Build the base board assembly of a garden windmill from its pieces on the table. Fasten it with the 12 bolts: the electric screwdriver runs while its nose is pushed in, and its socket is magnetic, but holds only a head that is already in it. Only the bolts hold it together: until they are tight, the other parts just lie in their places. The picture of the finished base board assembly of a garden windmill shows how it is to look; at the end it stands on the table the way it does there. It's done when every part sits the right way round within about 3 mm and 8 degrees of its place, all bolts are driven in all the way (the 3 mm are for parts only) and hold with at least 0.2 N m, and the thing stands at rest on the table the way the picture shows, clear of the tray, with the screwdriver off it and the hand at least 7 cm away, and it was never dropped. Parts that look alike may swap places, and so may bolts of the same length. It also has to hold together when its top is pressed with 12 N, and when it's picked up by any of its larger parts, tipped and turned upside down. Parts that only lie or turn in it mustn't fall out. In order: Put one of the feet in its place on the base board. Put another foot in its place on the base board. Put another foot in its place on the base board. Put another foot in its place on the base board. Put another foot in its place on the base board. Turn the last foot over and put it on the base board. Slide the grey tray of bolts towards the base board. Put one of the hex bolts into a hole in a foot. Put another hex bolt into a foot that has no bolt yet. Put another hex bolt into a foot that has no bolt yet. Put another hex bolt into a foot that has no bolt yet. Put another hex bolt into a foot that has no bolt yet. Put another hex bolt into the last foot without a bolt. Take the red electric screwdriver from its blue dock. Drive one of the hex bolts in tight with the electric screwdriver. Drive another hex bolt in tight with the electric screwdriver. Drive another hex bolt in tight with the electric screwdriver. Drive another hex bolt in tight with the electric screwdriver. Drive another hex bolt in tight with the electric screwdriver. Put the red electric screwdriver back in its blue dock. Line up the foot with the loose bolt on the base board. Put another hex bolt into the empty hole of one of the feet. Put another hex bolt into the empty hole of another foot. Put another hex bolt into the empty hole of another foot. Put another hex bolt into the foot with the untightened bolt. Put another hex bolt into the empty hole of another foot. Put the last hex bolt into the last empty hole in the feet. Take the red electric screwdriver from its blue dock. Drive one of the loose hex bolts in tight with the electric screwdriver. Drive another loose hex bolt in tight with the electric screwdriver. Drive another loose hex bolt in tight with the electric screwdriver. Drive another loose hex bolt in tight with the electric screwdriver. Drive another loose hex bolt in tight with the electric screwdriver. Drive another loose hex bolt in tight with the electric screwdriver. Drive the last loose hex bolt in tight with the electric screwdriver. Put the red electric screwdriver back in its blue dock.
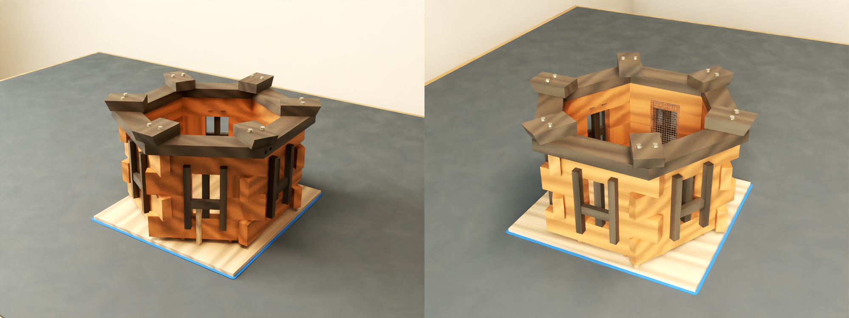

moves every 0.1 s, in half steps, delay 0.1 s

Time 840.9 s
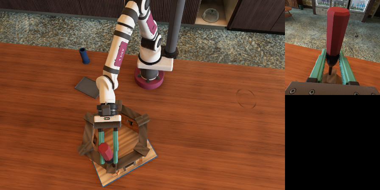C558 R472663287504544410400500496030

hold
hold
R500508500
hold
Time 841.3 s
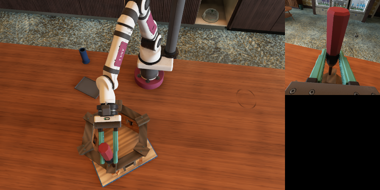C558 R472663287504544410400500496030

hold
hold
hold
R500508500
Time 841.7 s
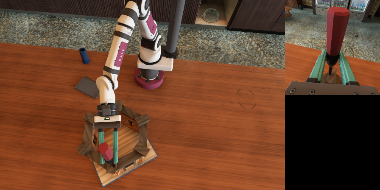C558 R472663287504544410400500496030

hold
hold
hold
hold
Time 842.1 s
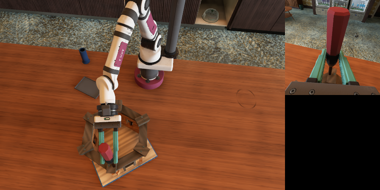C558 R472664287504544410400500496030

hold
R500506500500500500500
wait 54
R500500500
R500492500
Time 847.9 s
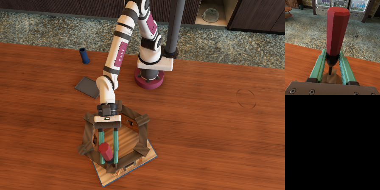C558 R472664287504544410400500496030

R500484500
R500478500
R488470505
R474468510
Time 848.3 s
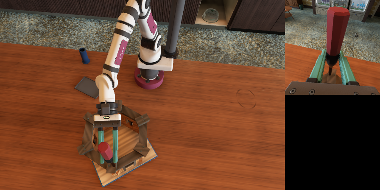C558 R472660287504544410400500496030

R449470521
R427476533
R414486539
R413498540
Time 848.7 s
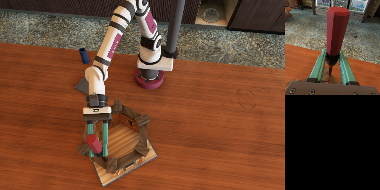C558 R461655292504544410400501496030

R424506535
R440512529
R461514519
R477512510
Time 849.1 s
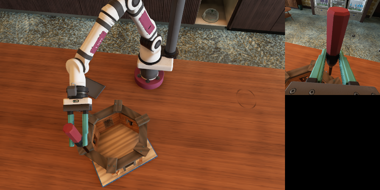C558 R447656298504544410400501496030

R488510505
R494508502
hold
hold
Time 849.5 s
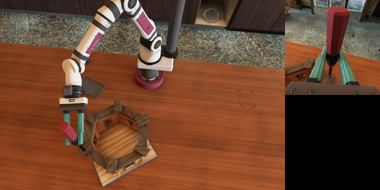C558 R444659300504544410400500496030

hold
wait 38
R500500503
R500502506
R498502507
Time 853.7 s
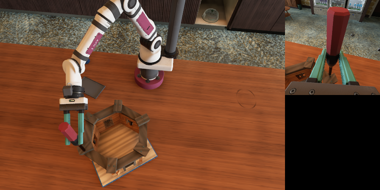C558 R444659300504544410400500496030

R498502507
R498502507
R498502504
R499504501
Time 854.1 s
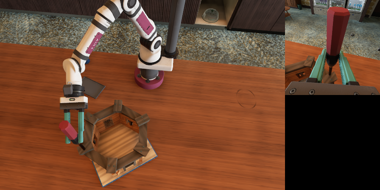C558 R443660302504544410400500496030

R500508500
R500510500
R500508500
R500506500
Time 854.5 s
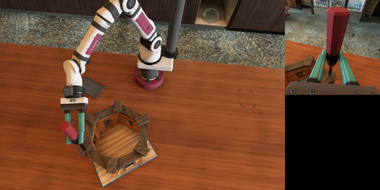C558 R443661302504544410400501496030

hold
R500506500
R500506500
hold
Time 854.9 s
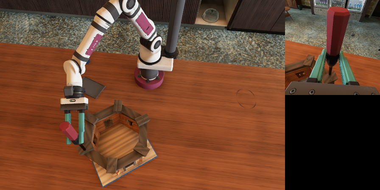C558 R443661302504544410400501496030

R500506500
hold
hold
R500506500501500501500
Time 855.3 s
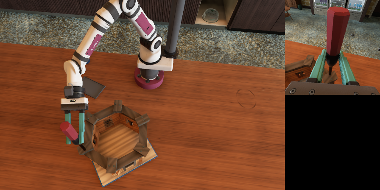C558 R443662302504543410400501496030

hold
hold
hold
hold
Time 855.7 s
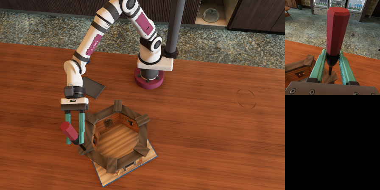C558 R444662302504543410400501496030

hold
hold
hold
hold
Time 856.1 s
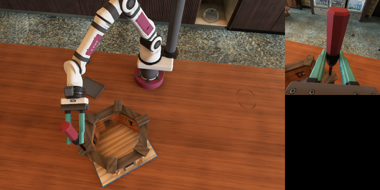C558 R444662302504544410400501496030

hold
hold
hold
hold
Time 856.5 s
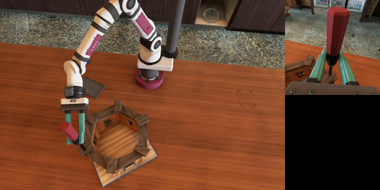C558 R444662302504544410400501496030

hold
hold
hold
hold
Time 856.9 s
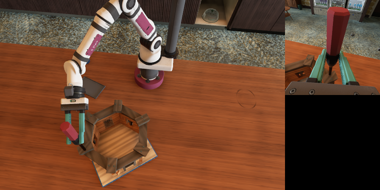C558 R444662302504544410400501496030

hold
hold
hold
hold
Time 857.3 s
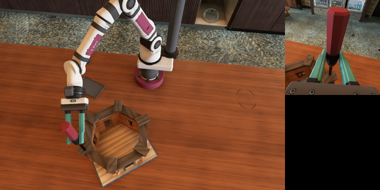C558 R444662302504544410400501496030

hold
hold
R500506500
R500508500
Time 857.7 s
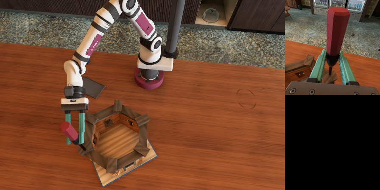C558 R444662302504544410400501496030

hold
hold
hold
R500508500
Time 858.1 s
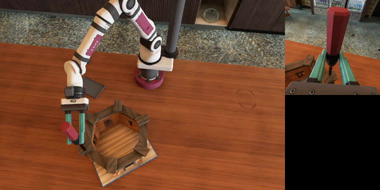C558 R444662302504543410400500496030

hold
hold
hold
hold
